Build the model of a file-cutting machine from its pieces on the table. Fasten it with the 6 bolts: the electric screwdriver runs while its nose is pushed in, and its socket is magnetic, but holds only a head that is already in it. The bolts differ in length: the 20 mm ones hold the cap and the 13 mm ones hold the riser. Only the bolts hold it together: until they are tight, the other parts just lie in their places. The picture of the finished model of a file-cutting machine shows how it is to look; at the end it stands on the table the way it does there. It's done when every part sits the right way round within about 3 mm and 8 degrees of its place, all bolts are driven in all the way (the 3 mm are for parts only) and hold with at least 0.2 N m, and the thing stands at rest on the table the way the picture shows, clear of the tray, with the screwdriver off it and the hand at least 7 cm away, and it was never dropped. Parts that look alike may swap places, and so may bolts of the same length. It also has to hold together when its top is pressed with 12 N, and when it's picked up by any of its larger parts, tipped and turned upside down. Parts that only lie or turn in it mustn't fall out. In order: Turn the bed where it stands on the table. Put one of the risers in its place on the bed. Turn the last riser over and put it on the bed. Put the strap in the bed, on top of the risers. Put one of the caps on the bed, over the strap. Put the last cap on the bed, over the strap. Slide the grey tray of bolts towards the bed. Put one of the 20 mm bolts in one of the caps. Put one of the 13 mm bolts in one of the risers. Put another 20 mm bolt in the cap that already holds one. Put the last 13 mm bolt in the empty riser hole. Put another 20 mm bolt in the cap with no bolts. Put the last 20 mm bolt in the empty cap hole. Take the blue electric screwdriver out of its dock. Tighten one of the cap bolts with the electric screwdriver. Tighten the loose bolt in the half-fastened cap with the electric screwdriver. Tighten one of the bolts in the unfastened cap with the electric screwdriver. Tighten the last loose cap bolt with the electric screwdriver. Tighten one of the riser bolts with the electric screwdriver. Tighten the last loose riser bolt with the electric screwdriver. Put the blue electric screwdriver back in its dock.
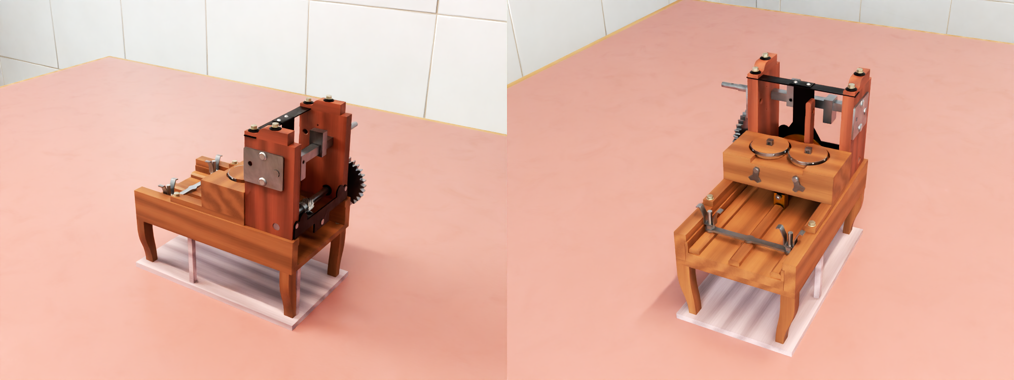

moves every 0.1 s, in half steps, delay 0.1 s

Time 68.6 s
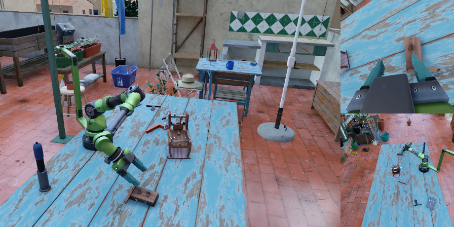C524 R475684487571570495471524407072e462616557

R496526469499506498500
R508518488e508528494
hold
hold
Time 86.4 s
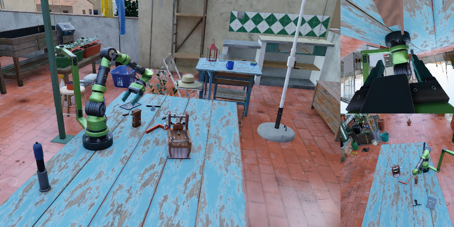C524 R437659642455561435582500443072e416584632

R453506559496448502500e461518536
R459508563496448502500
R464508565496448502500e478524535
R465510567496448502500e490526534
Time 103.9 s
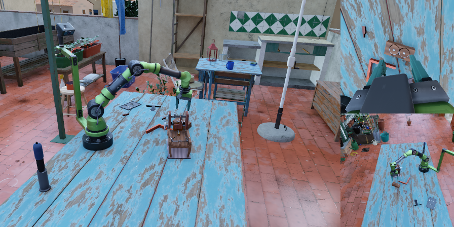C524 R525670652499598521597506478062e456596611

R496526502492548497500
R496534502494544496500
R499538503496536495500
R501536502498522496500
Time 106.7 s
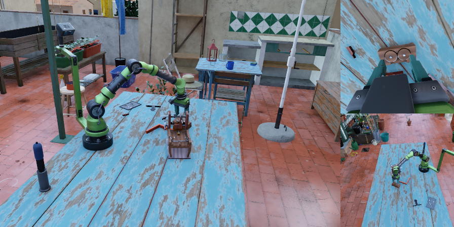C524 R525684653510599513580500440062e453596618

R504540505
R503530503
R503514503
R501506502
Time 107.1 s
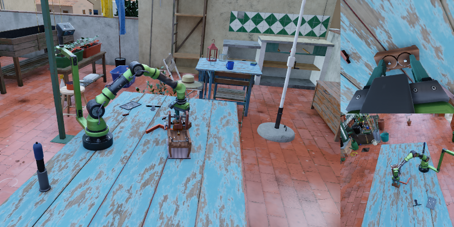C524 R525692654510599513579500439062e456600619

R500502500
R500502500500500500460
R500502500500500500460
R500502500499500498460
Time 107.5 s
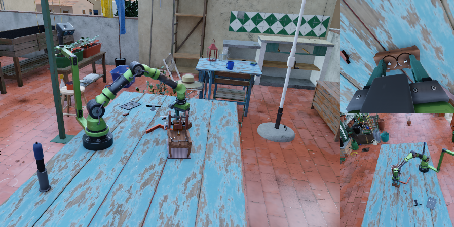C524 R525692654510599513579500439062e456600619

hold
R500502500500500500500
R502502499500500500460
R500502500500500500490
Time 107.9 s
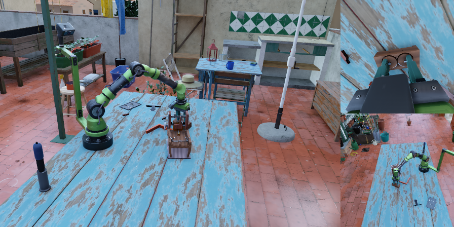C524 R525692654510599513579500439046e456600619

R500502500500500500490
R500502500499500498490
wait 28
R500498500
R500484500
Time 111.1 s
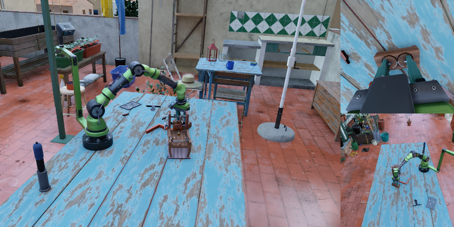C524 R525692654510599513579500439046e456600619

R499462498
R497436497
R491418495500496500500
R486408493498492501500
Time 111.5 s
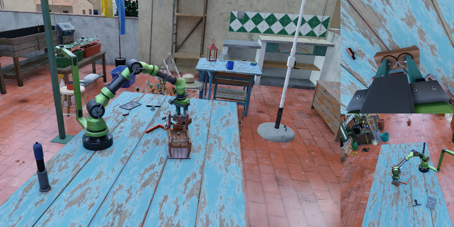C524 R525682653511599513580499440046e453597618

R484402492496488502500
R482402494496486502500
R482402494496484502500
R482402494496484500500
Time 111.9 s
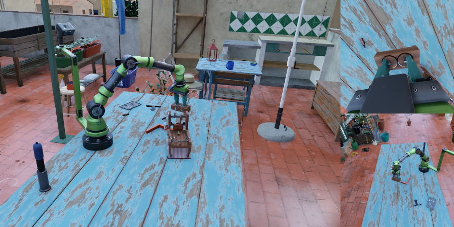C524 R521660652509599511585498448046e446590615

R484402492496484500500
R485402485494484502500
R486404471496484502500
R490414454496484502500
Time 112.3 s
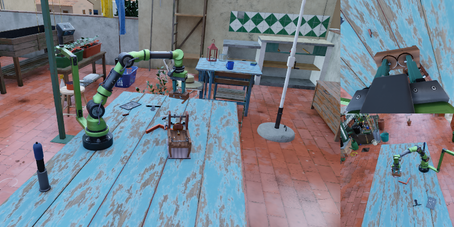C524 R517638649507599509591497459046e442586613

R494430440496484502500
R502460421496484502500
R509488407496484502500
R515516405496486502500
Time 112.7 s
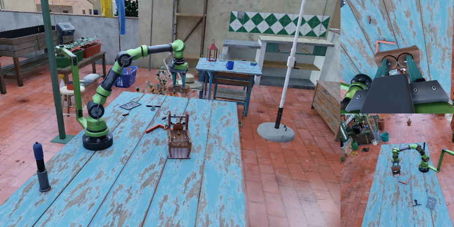C524 R517626634505600507596497471046e441584608

R518534408496486502500
R519538410496484502500
R521536409494484502500
R527536413496484502500
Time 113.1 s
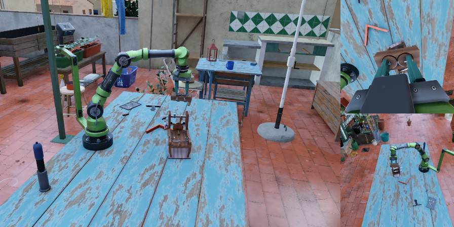C524 R520633613503600505598498482046e441583601

R532536415496484502500
R540534419496484500500
R536538425496484500500
R509550442496486502500
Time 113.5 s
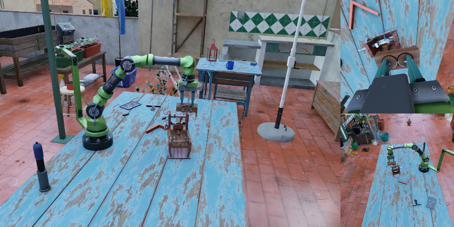C524 R528641594502600503600499495046e448587595

R478562463496486502500
R454566489498488501500
R445566508498492501500
R459564515
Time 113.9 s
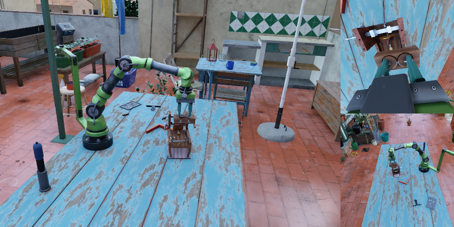C524 R522655588501600501600499505046e446586592

R476558514
R488546512e505502511
R495532509
R500516504
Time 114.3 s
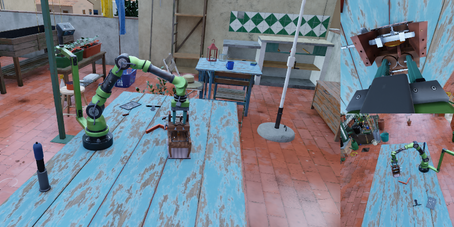C524 R517667591500600500600500506046e443584594

hold
R500498500
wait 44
R500500500
R499502503499498503500
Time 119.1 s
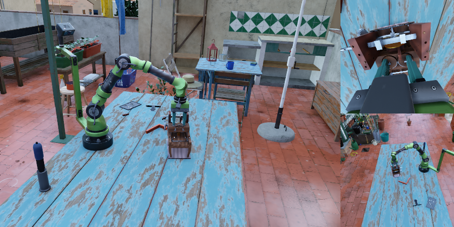C524 R517668591500600500600500506046e444584595

hold
R502502504501498502500
R501502502501498502500
R500506500
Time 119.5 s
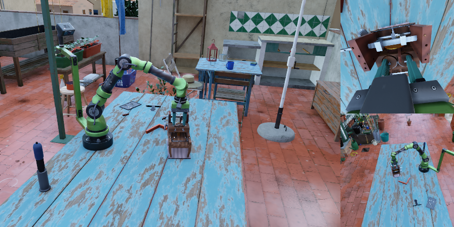C524 R517669592499600500600501507046e445585595

R500506500
R500506500
hold
R500502500
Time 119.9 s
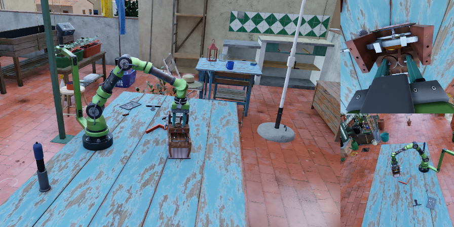C524 R517670592499600500600501507046e445585595

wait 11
R500502500501500502514
R500502500501500502510
hold
hold
hold
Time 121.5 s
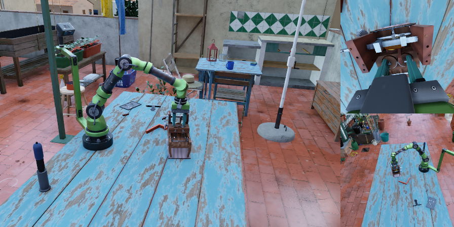C524 R517670592498600500600502507046e445585595

hold
hold
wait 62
R500492500
R503472501500500500460
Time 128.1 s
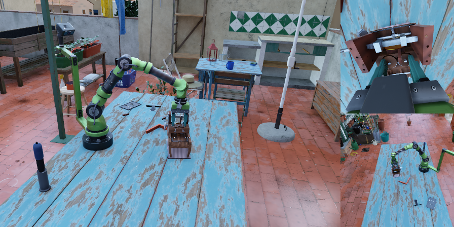C524 R517670592498600500600502507056e445585595

R504444500500498500460
R503422501500496500460
R502426525502490499500
R500450563502484499460
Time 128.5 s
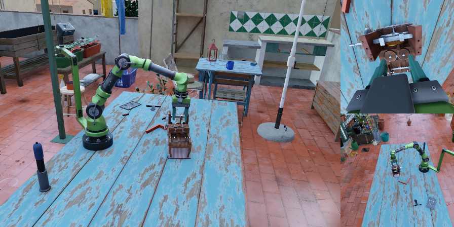C524 R518659592498600500600502509055e443584595

R497478588502480499500
R497498598503476501500
R498512600504472500500
R496520601504472498500
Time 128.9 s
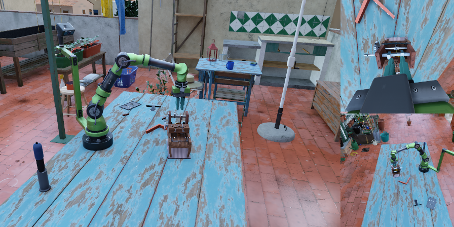C524 R518652609498600502597501524016e442583599

R495522604504472498500
R495524604504472498500
R495524602504472498500
R492522601504472498500
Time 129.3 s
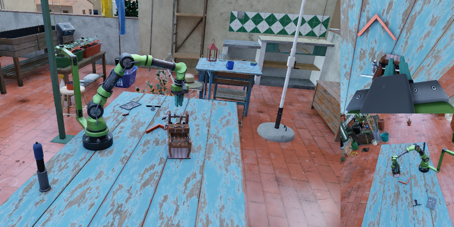C524 R517657632498600504590500544015e445586605

R487520600506472498500
R480520599505474496500
R475520597503474497500
R470520595504472498500
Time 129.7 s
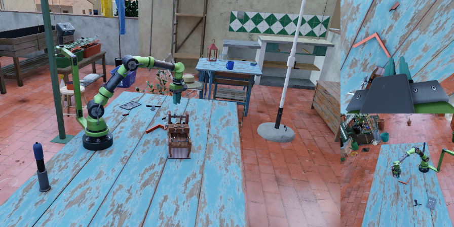C524 R514662655499600507578497562015e448590613

R463518593504472498500
R460516592505472496500
R455514590505472496500
R451514585503474497500
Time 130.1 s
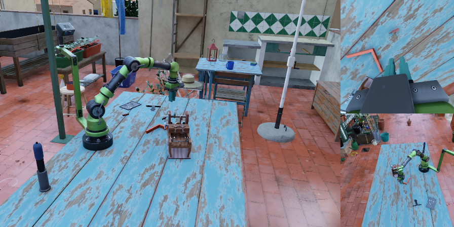C524 R506666676499600509563494578015e449594621

R446514585503474497500
R445514586503472497500
R442512585505472496500
R439512582506474498500
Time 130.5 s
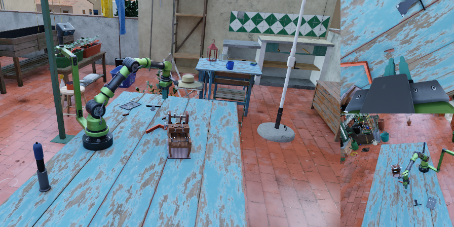C524 R495669695500599511545491589015e447597630

R439510582503474497500
R439510582503472497500
R438512580505472496500
R440516579505474496500
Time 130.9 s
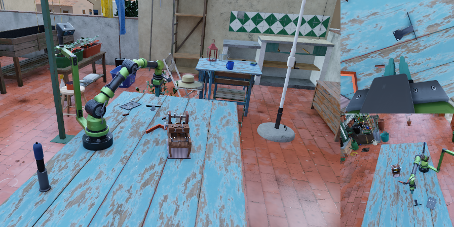C524 R481671714500599513525487596015e444602639

R442526578503474497500
R446540574503478497500
R461558557503484497500
R484576535501490497500
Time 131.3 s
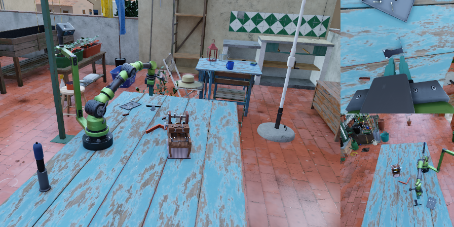C524 R468677731500599515505485599015e439612651

R499570518
R502550510
R502526506
R501510502
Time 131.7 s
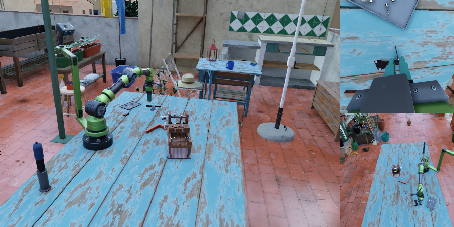C524 R466692736500599515501485599015e439621656

hold
hold
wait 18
R500502500
R501510502
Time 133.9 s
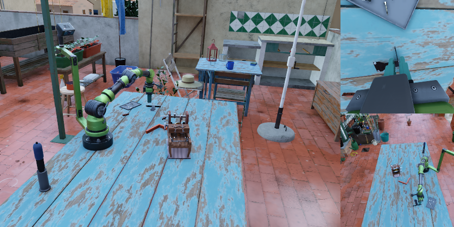C524 R466693737500599516501484599015e439622656

R501522502502498499500
R502536504
R502542506
R502536504
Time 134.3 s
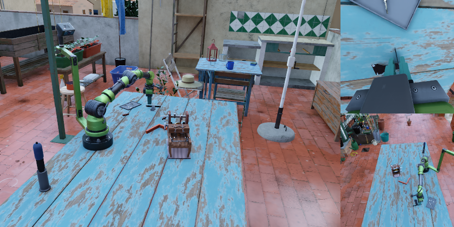C524 R466698737500599516500484599015e440624656

R501524502
R500512500
R498504501
hold
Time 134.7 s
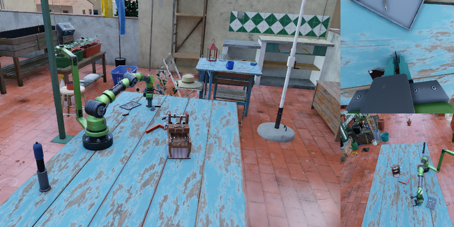C524 R466703738500599516500484599015e441627657

R500500500500500500485
hold
hold
hold
hold
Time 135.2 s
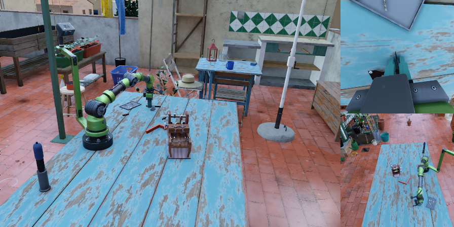C524 R466704738500599517500483599007e441627657

hold
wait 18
R500498500
R500486496
R504468490
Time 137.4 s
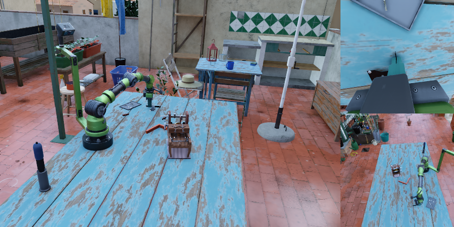C524 R466703738500599516500484599001e440627657

R515458468496506502500
R526456442492514501500
R531458429486526502500
R530458427477538503500
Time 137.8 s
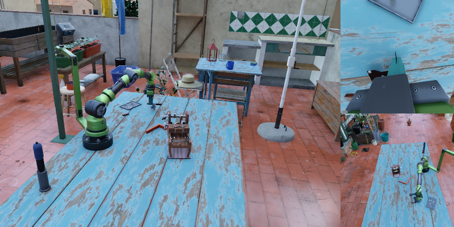C524 R469695730501599514505486599001e442618652

R527462430475544502500
R525466435473546498500
R523470441472546496500
R524470443474544494500
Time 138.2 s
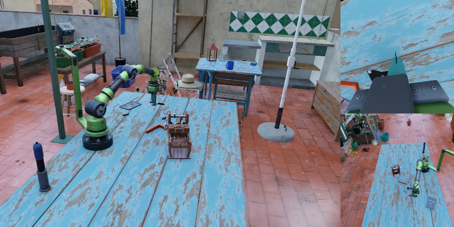C524 R476687715501600496536503593001e441612649

R525472440475544491500
R526470437474546489500
R525470435473544487500
R526470437474542485500
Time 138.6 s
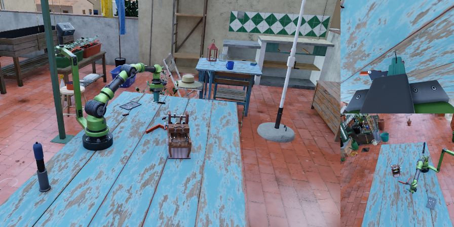C524 R481680701502597476566517573001e440611650

R529470438475542482500
R529472438475542480500
R527474439474540478500
R527474439475538476500
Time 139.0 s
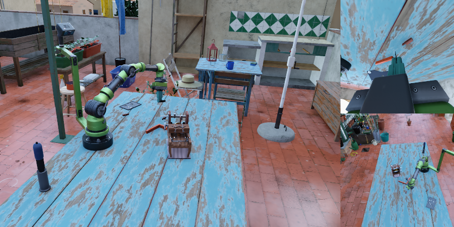C524 R487674687504590457588517544001e439612650

R527472439476538473500
R524470438476538473500
R524470438475536471500
R527470439476534469500
